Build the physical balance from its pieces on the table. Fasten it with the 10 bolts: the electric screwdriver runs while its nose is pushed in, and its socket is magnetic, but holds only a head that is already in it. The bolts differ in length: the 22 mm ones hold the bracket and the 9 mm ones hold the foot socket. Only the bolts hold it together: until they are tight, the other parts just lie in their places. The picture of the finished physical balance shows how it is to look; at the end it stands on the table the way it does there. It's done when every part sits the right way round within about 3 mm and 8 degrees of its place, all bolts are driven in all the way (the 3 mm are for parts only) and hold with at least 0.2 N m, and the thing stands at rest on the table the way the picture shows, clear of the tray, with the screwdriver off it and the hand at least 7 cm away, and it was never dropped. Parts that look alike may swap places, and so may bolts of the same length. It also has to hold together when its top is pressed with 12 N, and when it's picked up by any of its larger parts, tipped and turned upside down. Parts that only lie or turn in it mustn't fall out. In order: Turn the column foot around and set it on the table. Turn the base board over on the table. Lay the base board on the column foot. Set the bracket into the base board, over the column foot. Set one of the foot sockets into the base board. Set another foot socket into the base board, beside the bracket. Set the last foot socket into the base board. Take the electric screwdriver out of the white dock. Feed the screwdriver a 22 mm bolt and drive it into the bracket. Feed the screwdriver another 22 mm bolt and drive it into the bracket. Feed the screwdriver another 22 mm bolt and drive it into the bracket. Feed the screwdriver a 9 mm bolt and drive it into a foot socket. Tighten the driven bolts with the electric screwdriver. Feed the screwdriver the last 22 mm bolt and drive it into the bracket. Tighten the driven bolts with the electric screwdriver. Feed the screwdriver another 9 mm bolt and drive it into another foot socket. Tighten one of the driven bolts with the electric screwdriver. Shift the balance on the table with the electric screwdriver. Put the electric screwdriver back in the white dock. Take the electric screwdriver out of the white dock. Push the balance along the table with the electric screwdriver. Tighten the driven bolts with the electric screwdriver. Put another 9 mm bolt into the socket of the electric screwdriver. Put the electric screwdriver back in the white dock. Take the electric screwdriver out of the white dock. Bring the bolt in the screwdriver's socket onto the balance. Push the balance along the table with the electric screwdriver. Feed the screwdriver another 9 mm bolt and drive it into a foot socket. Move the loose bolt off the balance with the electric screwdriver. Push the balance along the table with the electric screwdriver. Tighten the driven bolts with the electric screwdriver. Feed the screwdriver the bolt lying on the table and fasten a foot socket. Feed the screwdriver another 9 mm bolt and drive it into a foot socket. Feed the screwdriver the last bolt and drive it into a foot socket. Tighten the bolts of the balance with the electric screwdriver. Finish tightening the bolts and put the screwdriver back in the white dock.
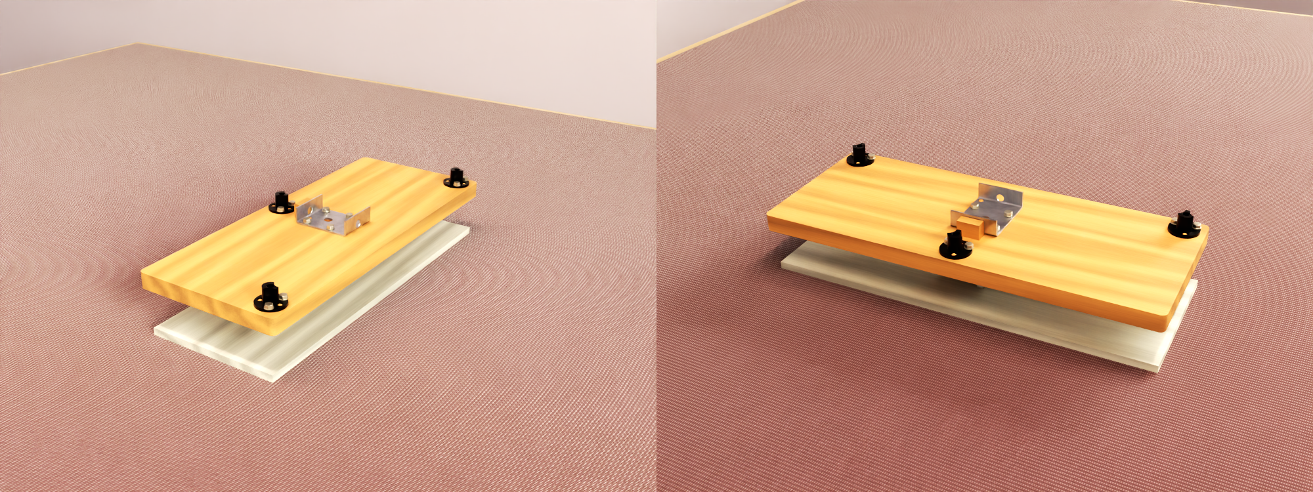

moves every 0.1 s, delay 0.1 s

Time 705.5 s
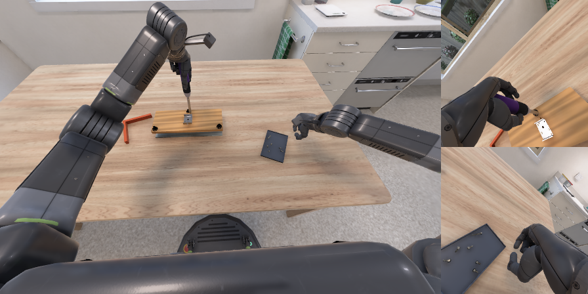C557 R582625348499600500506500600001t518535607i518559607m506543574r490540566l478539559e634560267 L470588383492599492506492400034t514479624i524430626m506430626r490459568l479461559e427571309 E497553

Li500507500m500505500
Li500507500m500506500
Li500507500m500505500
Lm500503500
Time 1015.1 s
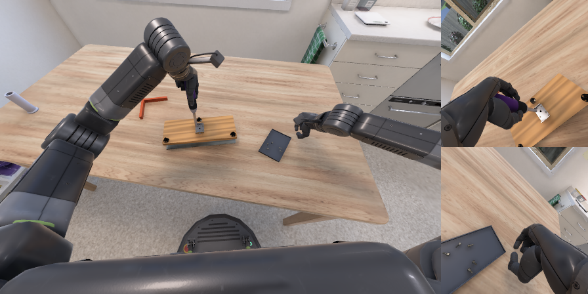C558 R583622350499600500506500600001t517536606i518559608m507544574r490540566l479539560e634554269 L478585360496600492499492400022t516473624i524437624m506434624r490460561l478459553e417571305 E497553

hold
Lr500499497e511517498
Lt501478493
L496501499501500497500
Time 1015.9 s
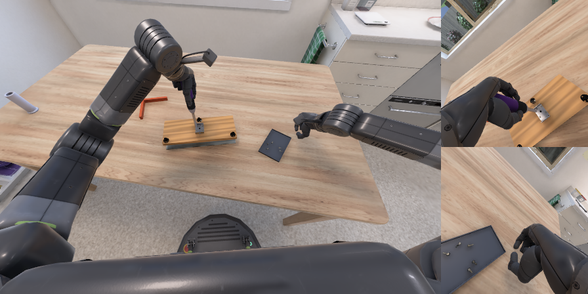C558 R586625346499600500506500600001t517536606i518559608m507544574r490540566l479539560e636558264 L477588356502600492498492400022t516473624i524437624m506434624r490459558l478458551e419580299 E497553

L483502497502500488500
L483502498501500488500r500499499
L483503499501500489500
L484504498501500489500r500499499
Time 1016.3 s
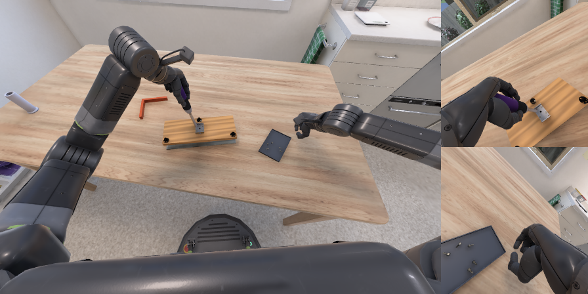C558 R583622350499600500506500600001t517536606i518559608m507544574r490540566l479539560e634554269 L470585359517598494497494400022t516473624i524437624m506434624r490458557l478458551e410582296 E497553

L484505498501500489500
L485505498501500489500r500499499
L487503498501500491500
L491499498501500494500
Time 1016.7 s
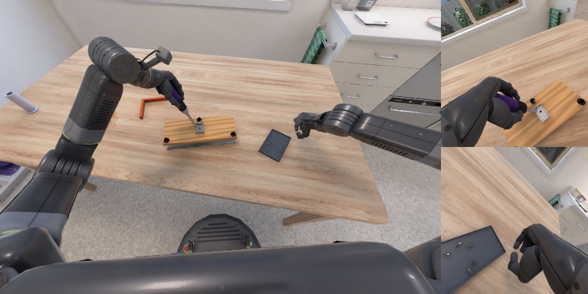C558 R584622350499600500506500600001t517536606i518559608m507544574r490540566l479539560e634554269 L464587358531595495496496400022t516473624i524437624m506434624r490458557l478458551e404586289 E497553

L495494499
L496487499
L497482499i498508497
L497482498
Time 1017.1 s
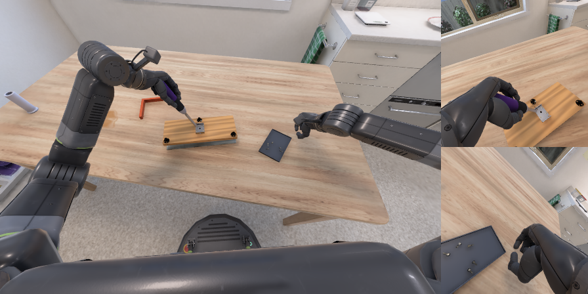C558 R584622350499600500506500600001t517536606i518559608m507544574r490540566l479539560e635554269 L462585358536593495496497400022t516473624i524437624m506433624r490458557l478458551e402587287 E497553

L498486499
L498491499
hold
hold
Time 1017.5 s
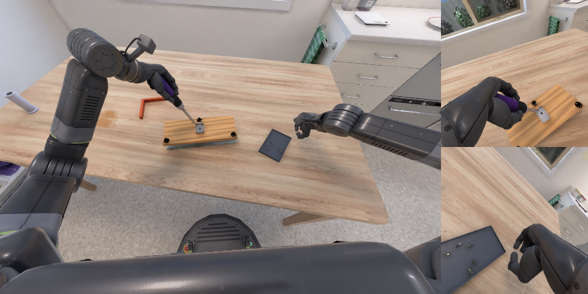C558 R584622350499600500506500600001t517536606i518559608m507544574r490540566l479539560e635554269 L462581358536593495496497400022t516473624i523437624m506433624r490458557l478458551e402585289 E497553

hold
hold
Lt501478493
hold
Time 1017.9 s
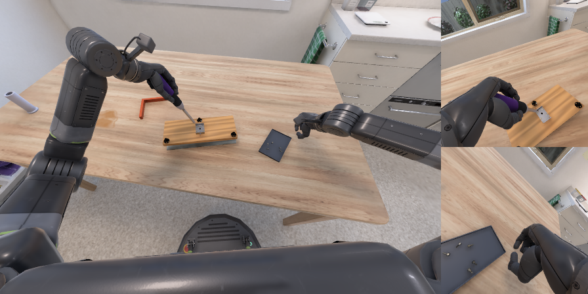C558 R584622350499600500506500600001t517536606i518559608m507544574r490540566l479539560e635554269 L462580358536593496496497400022t516473624i523437624m506433624r490458557l478458551e402584289 E497553

hold
hold
hold
hold
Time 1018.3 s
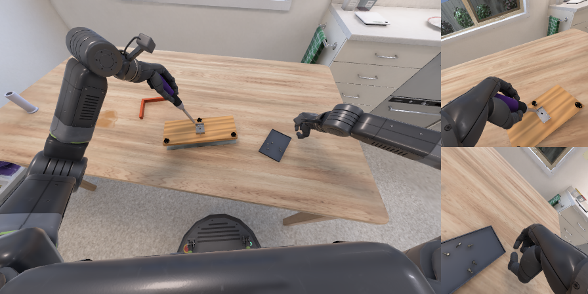C558 R584622350499600500506500600001t517536606i518559608m507544574r490540566l479539560e635554269 L462580358536593496496497400022t515473624i523437624m506433624r490458557l478458551e402584289 E497553

hold
hold
hold
hold
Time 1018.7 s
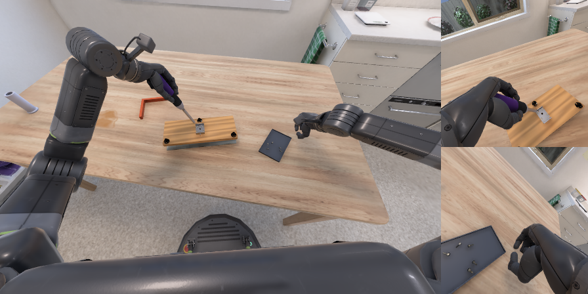C558 R584622350499600500506500600001t517536606i518559608m507544574r490540566l479539560e635554269 L461580358536593496496497400022t515473624i523437624m506433624r490458557l478458551e402584289 E497553

hold
Lt500478493
hold
hold
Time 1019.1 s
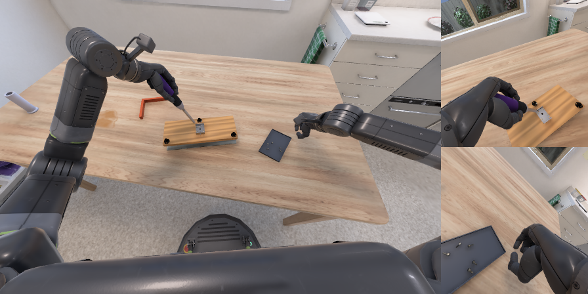C558 R584622350499600500506500600001t517536606i518559608m507544574r490540566l479539560e635554269 L461580358536593496496497400022t515473624i523437624m506433624r490458557l478458551e402584289 E497553

hold
hold
hold
hold
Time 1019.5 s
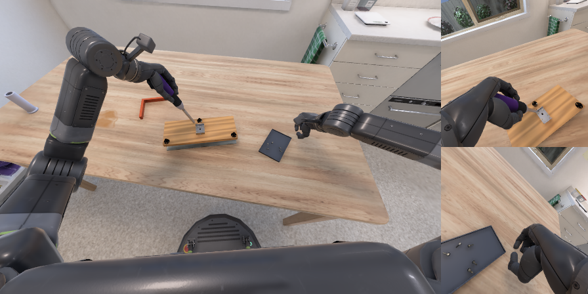C558 R584622350499600500506500600001t517536606i518559608m507544574r490540566l479539560e635554269 L461580358536593496496497400022t515473624i523437624m506433624r490458557l478458551e402584289 E497553

hold
hold
hold
hold
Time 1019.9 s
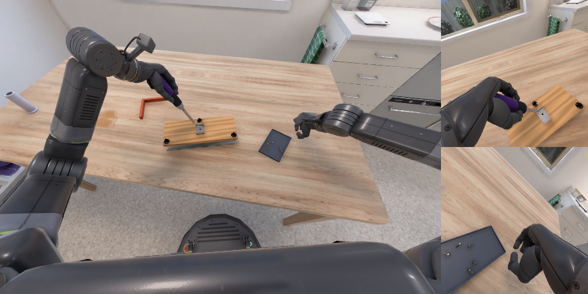C558 R584622350499600500506500600001t517536606i518559608m507544574r490540566l479539560e635554269 L461580358536593496496497400022t515473624i523437624m506433624r490458557l478458551e402584289 E497553

hold
hold
hold
hold
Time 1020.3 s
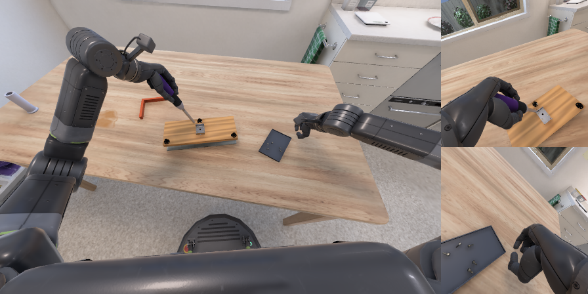C558 R584622350499600500506500600001t517536606i518559608m507544574r490540566l479539560e635554269 L461580358536593496496497400022t515473624i523437624m506433624r490458557l478458551e402584289 E497553

Lt501478493
hold
hold
hold
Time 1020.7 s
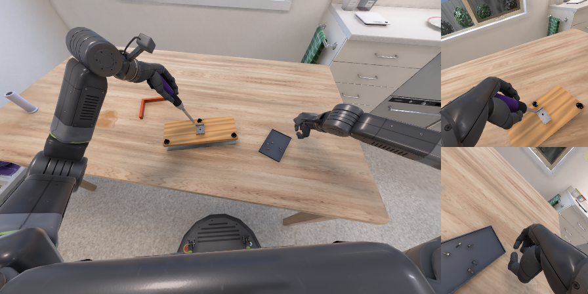C558 R584622350499600500506500600001t517536606i518559608m507544574r490540566l479539560e635554269 L461580358536593496496497400022t515473624i523437624m506433624r490458557l478458551e402584289 E497553

Li499508498
hold
hold
hold
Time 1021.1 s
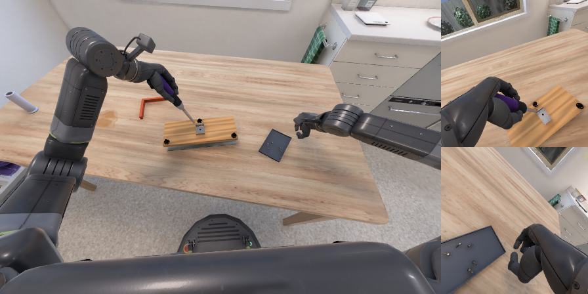C558 R584622350499600500506500600001t517536606i518559608m507544574r490540566l479539560e635554269 L461580358536593496496497400022t515473624i524437625m506433624r490457557l478458551e402584289 E497553

hold
hold
hold
hold
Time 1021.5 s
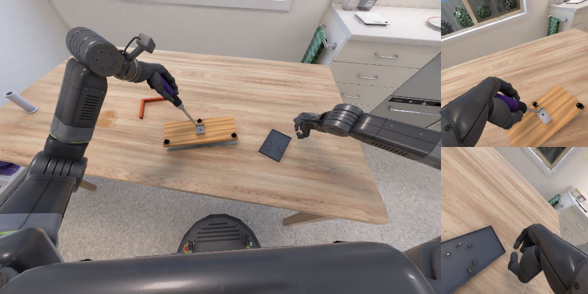C558 R584622350499600500506500600001t517536606i518559608m507544574r490540566l479539560e635554269 L461580358536593496496497400022t515473624i524437625m506433624r490457557l478458551e402584289 E497553

hold
hold
hold
hold
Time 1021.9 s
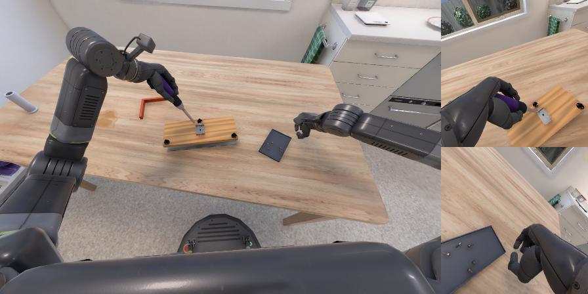C558 R584622350499600500506500600001t517536606i518559608m507544574r490540566l479539560e635554269 L461580358536593496496497400022t515473624i524437625m506433624r490457557l478458551e402584289 E497553

hold
hold
hold
hold
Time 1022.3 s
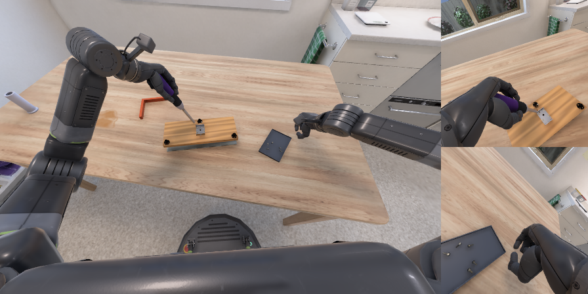C558 R584622350499600500506500600001t517536606i518559608m507544574r490540566l479539560e635554269 L461580358536593496496497400022t515473624i524437625m506433624r490457557l478458551e402584289 E497553

hold
hold
hold
hold
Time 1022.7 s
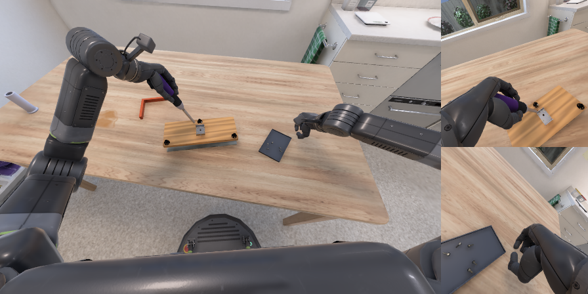C558 R584622350499600500506500600001t517536606i518559608m507544574r490540566l479539560e635554269 L461580358536593496496497400022t515473624i524437625m506433624r490457557l478458551e402584289 E497553

hold
hold
hold
hold
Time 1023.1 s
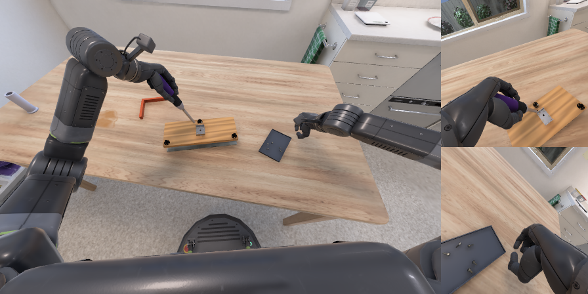C558 R584622350499600500506500600001t517536606i518559608m507544574r490540566l479539560e635554269 L461580358536593496496497400022t515473624i524437625m506433624r490457557l478458551e402584289 E497553

hold
hold
hold
Lt502478492
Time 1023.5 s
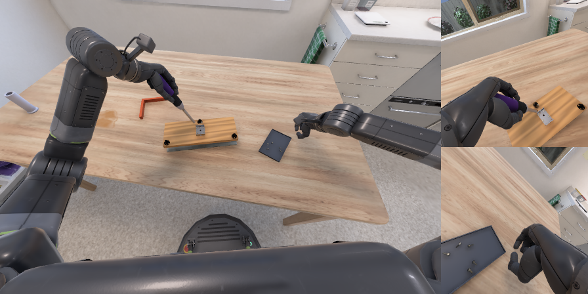C558 R584622350499600500506500600001t517536606i518559608m507544574r490540566l479539560e635554269 L461580358536593496496497400022t515473624i524437625m506433624r490457557l478458551e402584289 E497553

hold
hold
Lt501478493i498509497
hold
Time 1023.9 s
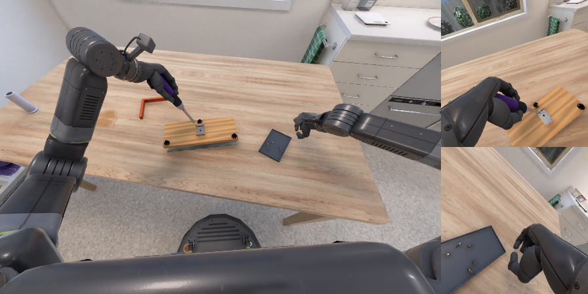C558 R584622350499600500506500600001t517536606i518559608m507544574r490540566l479539560e635554269 L461580358536593496496497400022t515473624i524437625m506433624r490457557l478458551e402584289 E497553

hold
hold
hold
hold
